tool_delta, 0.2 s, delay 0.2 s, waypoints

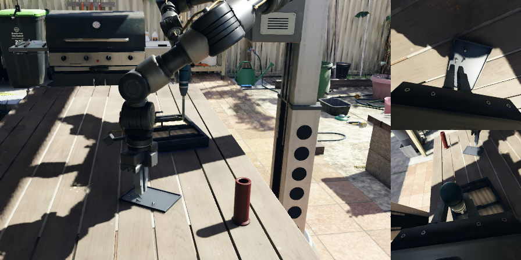R -40 312 1434, 15 64 -75, -98 0 -20, 36. L -139 499 905, 0 100 0, 43 0 90, 8. Base. Camera 543, 1 34 94, 100 -2 0

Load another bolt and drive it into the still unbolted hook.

R494500506500500500490 L500500517500501500501 B500500499
